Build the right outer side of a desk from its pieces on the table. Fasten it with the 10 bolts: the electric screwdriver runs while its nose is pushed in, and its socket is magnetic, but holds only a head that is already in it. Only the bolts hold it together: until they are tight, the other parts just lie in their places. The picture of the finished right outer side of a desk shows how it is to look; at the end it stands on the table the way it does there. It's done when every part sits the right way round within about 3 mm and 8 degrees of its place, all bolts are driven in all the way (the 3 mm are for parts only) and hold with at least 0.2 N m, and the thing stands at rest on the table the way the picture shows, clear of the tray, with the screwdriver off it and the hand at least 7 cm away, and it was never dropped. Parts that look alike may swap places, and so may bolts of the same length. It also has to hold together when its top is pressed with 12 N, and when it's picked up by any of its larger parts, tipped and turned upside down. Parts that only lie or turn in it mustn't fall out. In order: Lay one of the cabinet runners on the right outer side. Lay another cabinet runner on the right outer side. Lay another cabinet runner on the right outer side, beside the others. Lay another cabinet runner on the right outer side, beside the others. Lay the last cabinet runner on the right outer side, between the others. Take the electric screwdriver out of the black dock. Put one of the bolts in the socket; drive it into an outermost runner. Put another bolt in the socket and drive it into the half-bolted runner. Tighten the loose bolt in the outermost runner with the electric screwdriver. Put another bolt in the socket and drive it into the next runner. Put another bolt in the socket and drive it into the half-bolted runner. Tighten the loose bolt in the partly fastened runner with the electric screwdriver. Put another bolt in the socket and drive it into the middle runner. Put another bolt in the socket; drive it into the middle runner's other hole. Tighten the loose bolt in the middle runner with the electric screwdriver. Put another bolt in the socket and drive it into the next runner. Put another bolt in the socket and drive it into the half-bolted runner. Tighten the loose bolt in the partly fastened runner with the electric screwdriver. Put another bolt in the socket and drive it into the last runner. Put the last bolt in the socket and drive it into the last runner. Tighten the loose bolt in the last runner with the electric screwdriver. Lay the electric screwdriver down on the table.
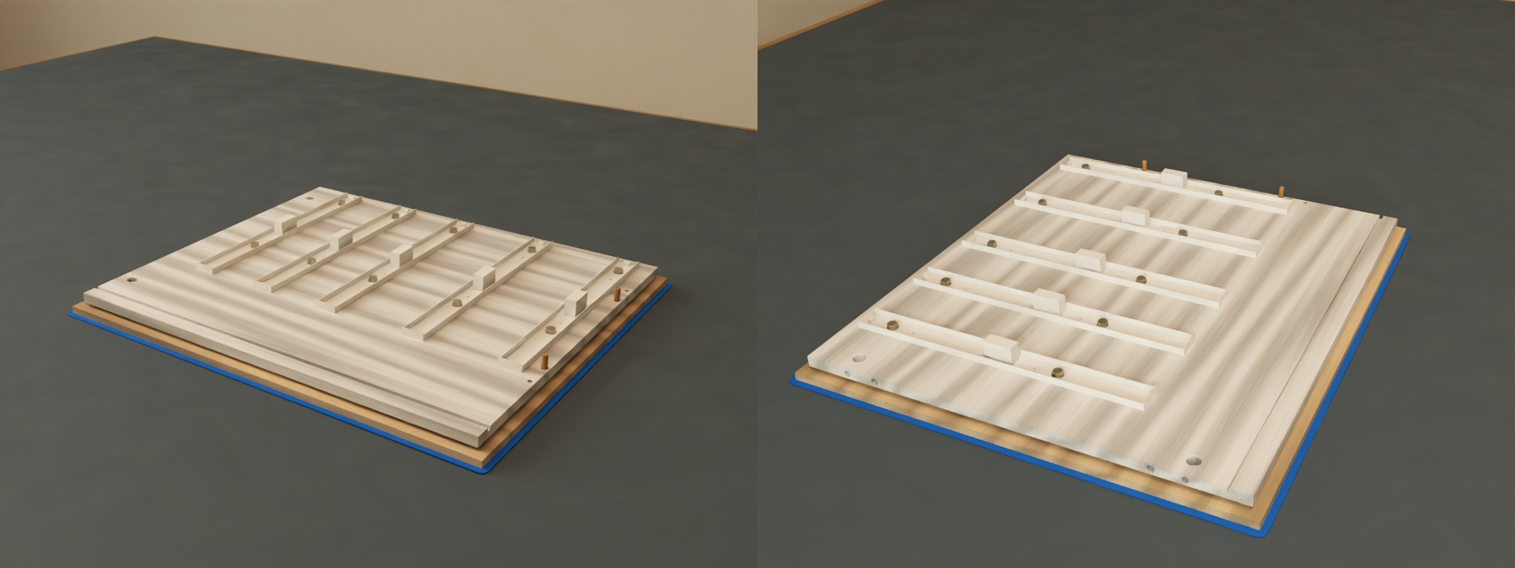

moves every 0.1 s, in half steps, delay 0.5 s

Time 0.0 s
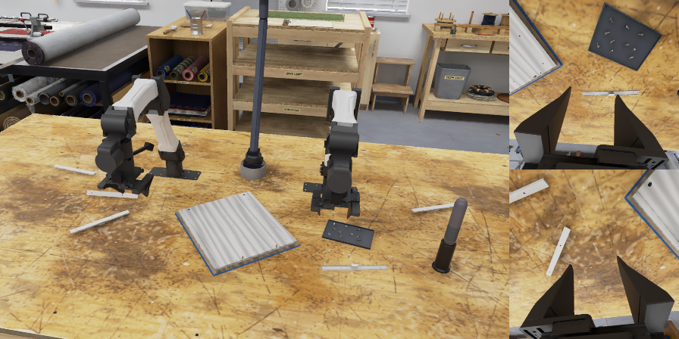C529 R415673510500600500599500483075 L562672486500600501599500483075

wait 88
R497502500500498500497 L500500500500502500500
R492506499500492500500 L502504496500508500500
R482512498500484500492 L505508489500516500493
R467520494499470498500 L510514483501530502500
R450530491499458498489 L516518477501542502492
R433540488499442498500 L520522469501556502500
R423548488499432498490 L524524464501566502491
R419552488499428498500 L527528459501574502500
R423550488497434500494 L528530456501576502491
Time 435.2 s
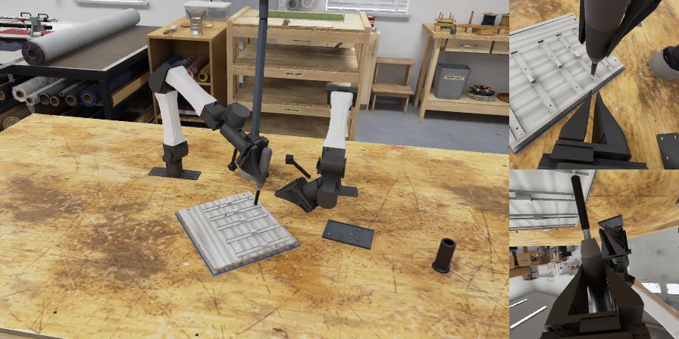C529 R515664526572545447559500581031 L523680525426561529531493595009

R511476492
R510480493
R509482491494500492500
R510482490
R513480491
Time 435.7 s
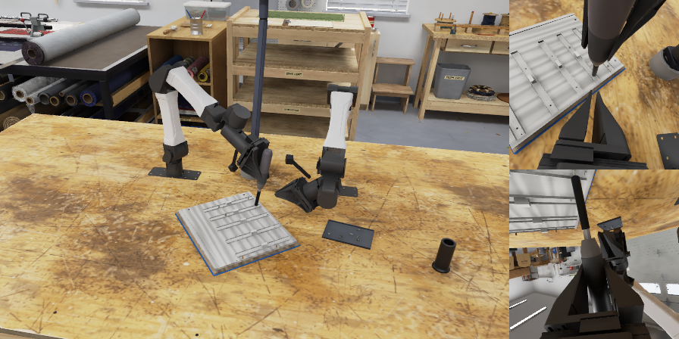C529 R515666526572545447559499581031 L523680525426561529531493595009

R513480491
R513480491
R512480489
R509478491490500490500
R498474501485500481500
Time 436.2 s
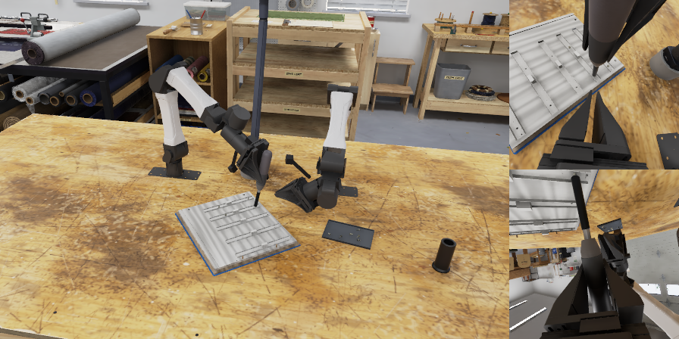C529 R515667527572546448559499581031 L523680525426561529531493595009

R487472506479502473500
R482476513478502472500
R482480513480500475500
R490482507486500483500
hold
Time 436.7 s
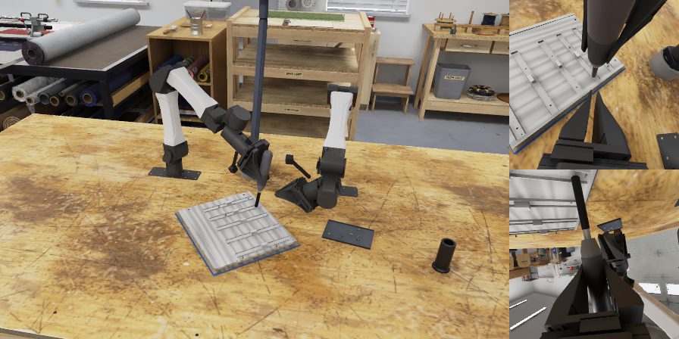C529 R515667526572545447559499581031 L523680525426561529531493595009

hold
R505484497
hold
hold
hold
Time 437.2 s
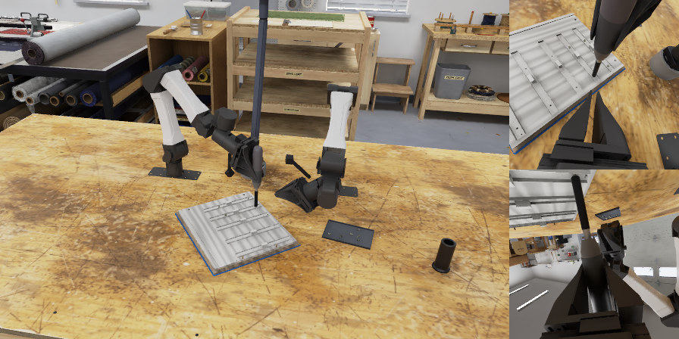C529 R511666530577528443560500580031 L523680525426562529531493595009

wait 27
R502490496497500495500
R500502500501500502500
R496520508506500508500
R486542512510500515500
R478562520515500519500
R469582526520500525500
R465590530525500529500
R465588530
R465586530
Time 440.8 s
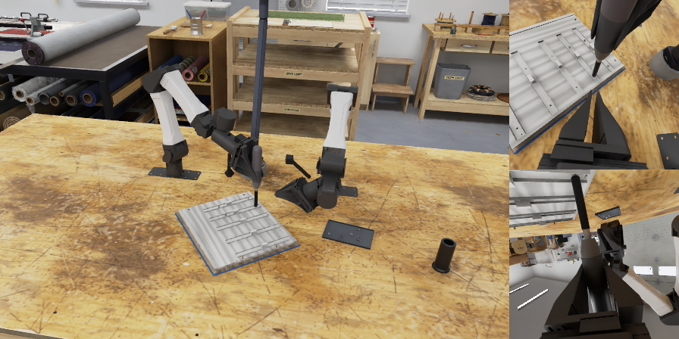C529 R511666530577529443559500580031 L523680525426562529531493595009

hold
hold
hold
hold
hold
